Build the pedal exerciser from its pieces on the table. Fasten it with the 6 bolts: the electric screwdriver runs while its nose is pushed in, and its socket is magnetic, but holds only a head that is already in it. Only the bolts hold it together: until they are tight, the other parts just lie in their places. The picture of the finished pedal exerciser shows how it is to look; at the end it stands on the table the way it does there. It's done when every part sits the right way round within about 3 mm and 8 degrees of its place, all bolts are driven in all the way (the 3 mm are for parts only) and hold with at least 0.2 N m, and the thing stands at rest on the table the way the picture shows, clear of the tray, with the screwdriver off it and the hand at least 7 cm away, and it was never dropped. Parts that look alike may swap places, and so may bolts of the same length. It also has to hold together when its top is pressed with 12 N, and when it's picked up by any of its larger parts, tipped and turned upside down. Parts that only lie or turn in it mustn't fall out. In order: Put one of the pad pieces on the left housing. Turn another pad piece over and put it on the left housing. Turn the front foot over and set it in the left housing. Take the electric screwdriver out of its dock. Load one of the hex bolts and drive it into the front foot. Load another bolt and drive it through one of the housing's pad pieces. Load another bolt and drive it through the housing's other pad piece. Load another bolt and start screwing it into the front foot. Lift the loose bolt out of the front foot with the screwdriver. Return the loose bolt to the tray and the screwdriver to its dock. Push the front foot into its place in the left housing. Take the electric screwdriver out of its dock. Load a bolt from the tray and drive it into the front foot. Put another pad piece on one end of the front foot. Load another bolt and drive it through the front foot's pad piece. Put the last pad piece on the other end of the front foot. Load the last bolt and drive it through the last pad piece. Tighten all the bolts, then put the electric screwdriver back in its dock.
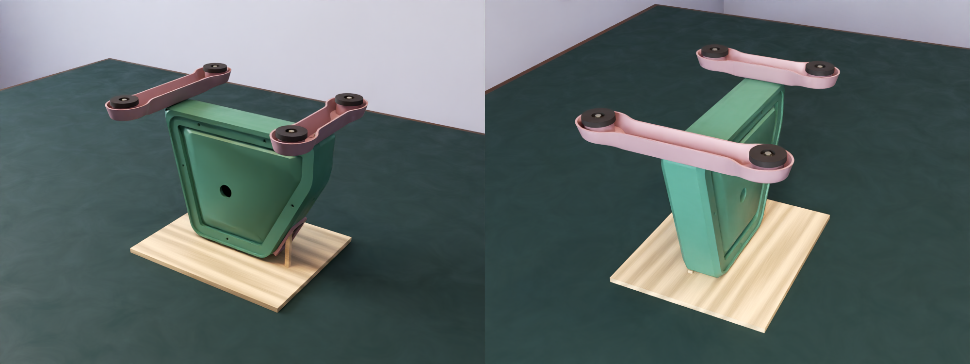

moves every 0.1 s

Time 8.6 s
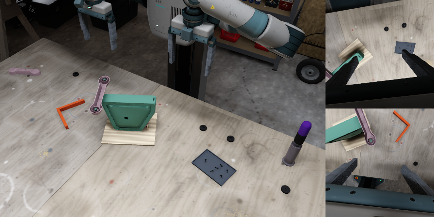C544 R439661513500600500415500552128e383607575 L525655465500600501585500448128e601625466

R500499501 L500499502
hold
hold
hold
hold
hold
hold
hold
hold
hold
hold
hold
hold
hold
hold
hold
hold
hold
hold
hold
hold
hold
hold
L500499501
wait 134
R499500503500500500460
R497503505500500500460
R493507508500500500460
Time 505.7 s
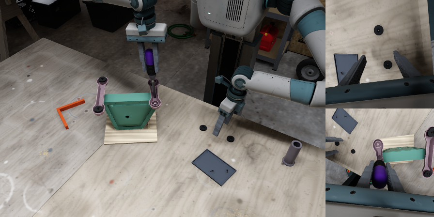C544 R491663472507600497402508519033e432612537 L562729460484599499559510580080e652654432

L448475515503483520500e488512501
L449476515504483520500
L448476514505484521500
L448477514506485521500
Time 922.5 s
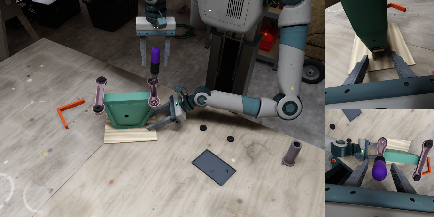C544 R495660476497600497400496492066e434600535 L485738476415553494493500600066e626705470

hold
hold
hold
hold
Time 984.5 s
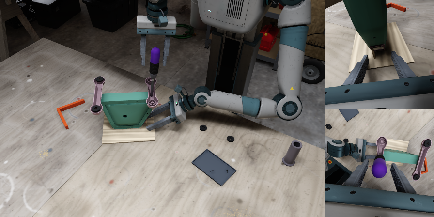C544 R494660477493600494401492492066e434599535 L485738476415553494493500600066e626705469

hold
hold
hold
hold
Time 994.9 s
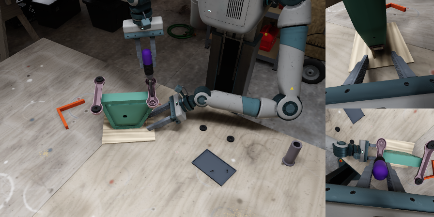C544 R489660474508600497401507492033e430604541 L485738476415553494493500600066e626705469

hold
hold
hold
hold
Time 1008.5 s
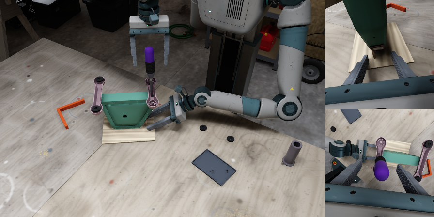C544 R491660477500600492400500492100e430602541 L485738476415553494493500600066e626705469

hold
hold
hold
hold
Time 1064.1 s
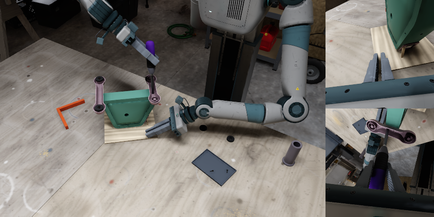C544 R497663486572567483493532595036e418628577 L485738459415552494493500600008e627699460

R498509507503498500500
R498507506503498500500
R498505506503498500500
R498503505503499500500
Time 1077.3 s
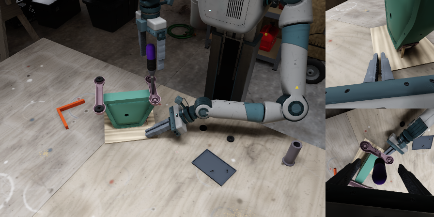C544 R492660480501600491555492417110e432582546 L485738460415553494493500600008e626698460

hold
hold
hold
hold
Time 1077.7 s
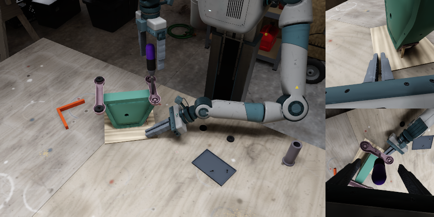C544 R492660480501600491555492417110e432582546 L485738460415553494493500600008e626698460

hold
hold
hold
hold
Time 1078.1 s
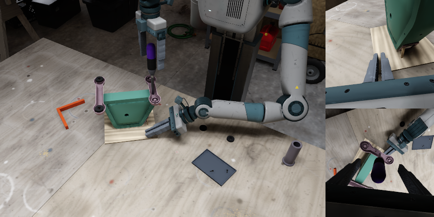C544 R492660480501600491555492417110e432582546 L485738460415553494493500600008e626698460

hold
hold
hold
hold
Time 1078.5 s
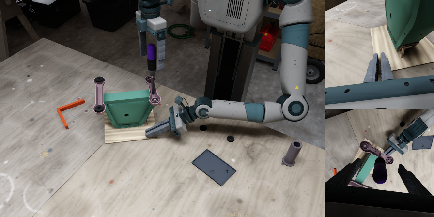C544 R492660480501600491555492417110e432582546 L485738460415553494493500600008e626698460

hold
hold
hold
hold
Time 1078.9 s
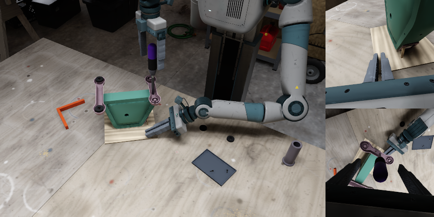C544 R492660480501600491555492417110e432582546 L485738460415553494493500600008e626698460

hold
hold
hold
hold
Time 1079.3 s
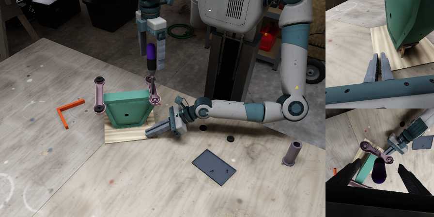C544 R492660480501600491555492417110e432582546 L485738460415553494493500600008e626698460

hold
hold
hold
hold
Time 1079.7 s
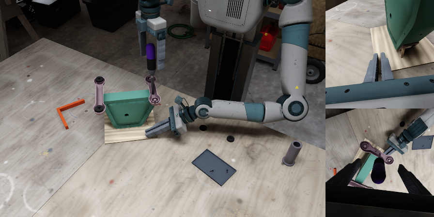C544 R492660480501600491555492417110e432582546 L485738460415553494493500600008e626698460

hold
hold
hold
hold
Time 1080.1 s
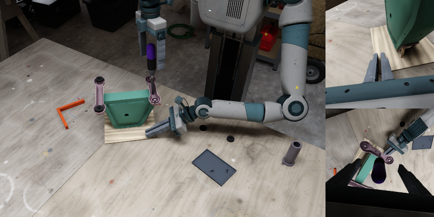C544 R492660480501600491555492417110e432582546 L485738460415553494493500600008e626698460

hold
hold
hold
hold
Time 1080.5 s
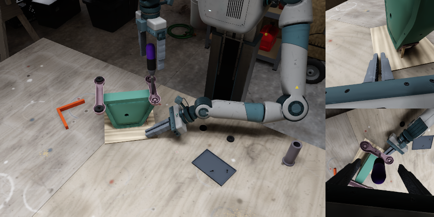C544 R492660480501600491555492417110e432582546 L485738460415553494493500600008e626698460

hold
hold
hold
hold
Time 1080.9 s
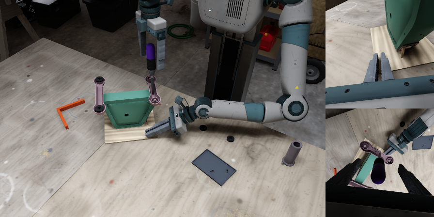C544 R492660480501600491555492417110e432582546 L485738460415553494493500600008e626698460

hold
hold
hold
hold
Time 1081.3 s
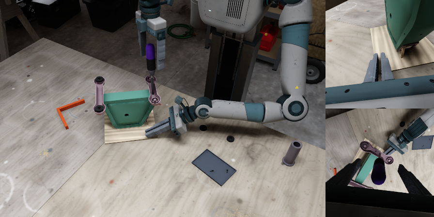C544 R492660480501600491555492417110e432582546 L485738460415553494493500600008e626698460

hold
hold
hold
hold
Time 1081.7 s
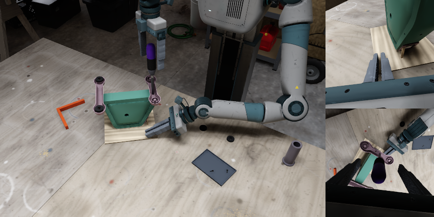C544 R492660480501600491555492417110e432582546 L485738460415553494493500600008e626698460

hold
hold
hold
hold
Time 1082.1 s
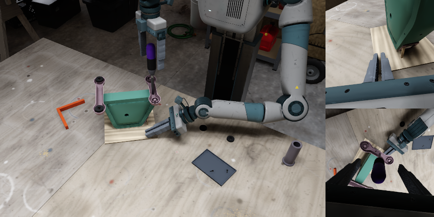C544 R492660480501600491555492417110e432582546 L485738460415553494493500600008e626698460

hold
hold
hold
hold
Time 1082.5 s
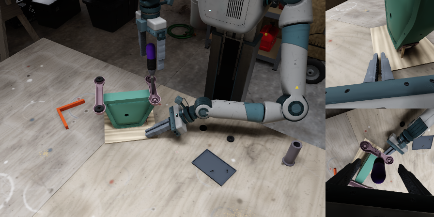C544 R492660480501600491555492417110e432582546 L485738460415553494493500600008e626698460

hold
hold
hold
hold
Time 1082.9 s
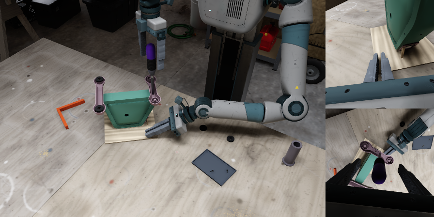C544 R492660480501600491555492417110e432582546 L485738460415553494493500600008e626698460

hold
hold
hold
hold
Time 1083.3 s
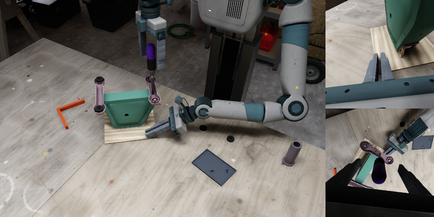C544 R492660480501600491555492417110e432582546 L485738460415553494493500600008e626698460

hold
hold
hold
hold
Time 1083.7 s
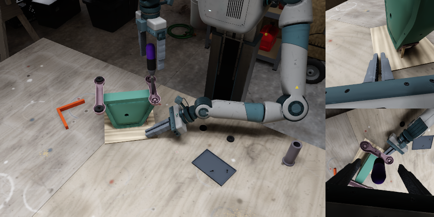C544 R492660480501600491555492417110e432582546 L485738460415553494493500600008e626698460

hold
hold
hold
hold
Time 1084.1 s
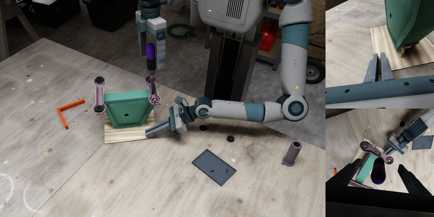C544 R492660480501600491555492417110e432582546 L485738460415553494493500600008e626698460

hold
hold
hold
hold
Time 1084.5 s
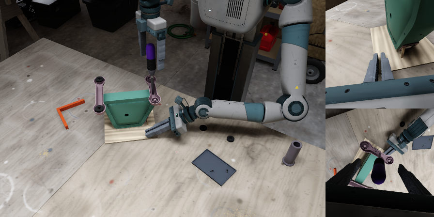C544 R492660480501600491555492417110e432582546 L485738460415553494493500600008e626698460

hold
hold
hold
hold
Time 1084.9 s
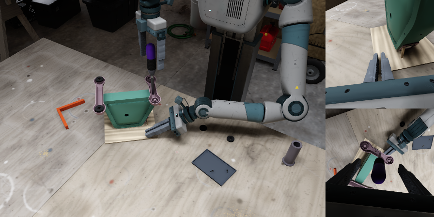C544 R492660480501600491555492417110e432582546 L485738460415553494493500600008e626698460

hold
hold
hold
hold
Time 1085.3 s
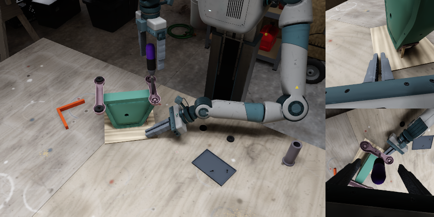C544 R492660480501600491555492417110e432582546 L485738460415553494493500600008e626698460

hold
hold
hold
hold
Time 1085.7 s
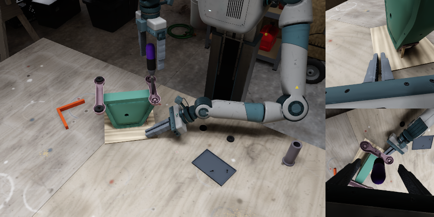C544 R492660480501600491555492417110e432582546 L485738460415553494493500600008e626698460

hold
hold
hold
hold
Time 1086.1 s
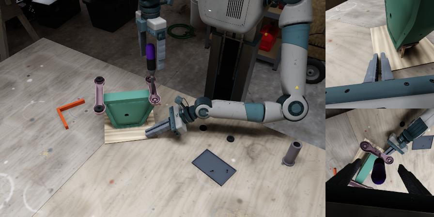C544 R492660480501600491555492417110e432582546 L485738460415553494493500600008e626698460

hold
hold
hold
hold
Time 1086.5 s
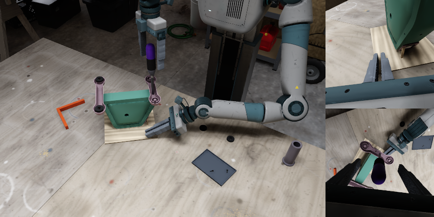C544 R492660480501600491555492417110e432582546 L485738460415553494493500600008e626698460

hold
hold
hold
hold
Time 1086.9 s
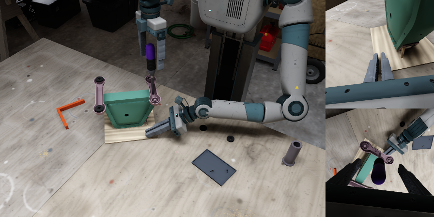C544 R492660480501600491555492417110e432582546 L485738460415553494493500600008e626698460

hold
hold
hold
hold
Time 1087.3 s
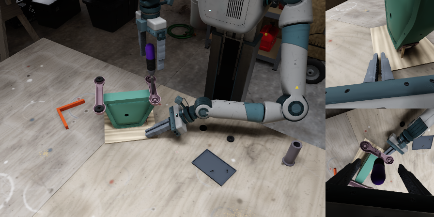C544 R492660480501600491555492417110e432582546 L485738460415553494493500600008e626698460

hold
hold
hold
hold
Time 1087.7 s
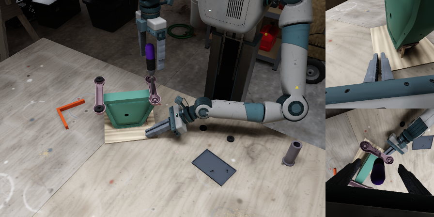C544 R492660480501600491555492417110e432582546 L485738460415553494493500600008e626698460

hold
hold
hold
hold
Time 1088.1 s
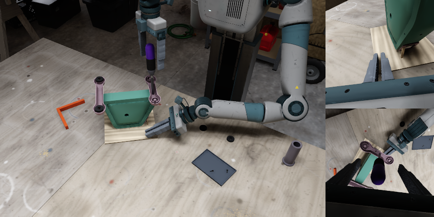C544 R492660480501600491555492417110e432582546 L485738460415553494493500600008e626698460

hold
hold
hold
hold
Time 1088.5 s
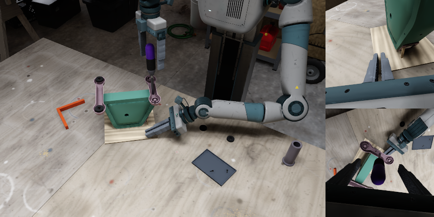C544 R492660480501600491555492417110e432582546 L485738460415553494493500600008e626698460

hold
hold
hold
hold
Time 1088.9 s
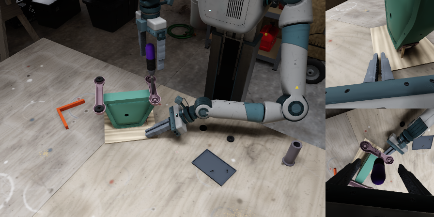C544 R492660480501600491555492417110e432582546 L485738460415553494493500600008e626698460

hold
hold
hold
hold
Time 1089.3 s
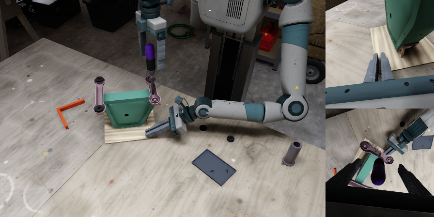C544 R492660480501600491555492417110e432582546 L485738460415553494493500600008e626698460

hold
hold
hold
hold
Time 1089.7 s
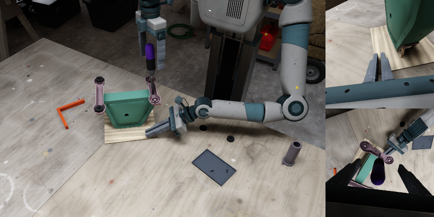C544 R492660480501600491555492417110e432582546 L485738460415553494493500600008e626698460

R499501499501500500460
R499500499501499500460
R498500499501497500467
R497500499500494499500
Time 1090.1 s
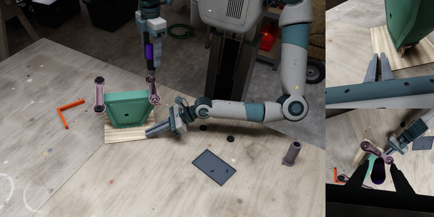C544 R492659480501600492557493418062e433582546 L485738460415553494493500600008e626698460

R497501499500490499500
R496501498500489499500
R497501498500490499500
R497500498500493499500
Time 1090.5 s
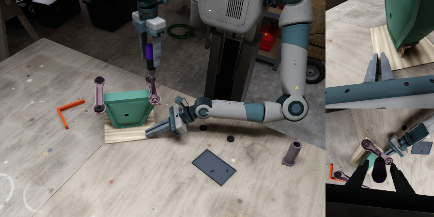C544 R491660480503600492564492424062e432583547 L485738460415553494493500600008e626698460

hold
hold
hold
R499501499500500500460
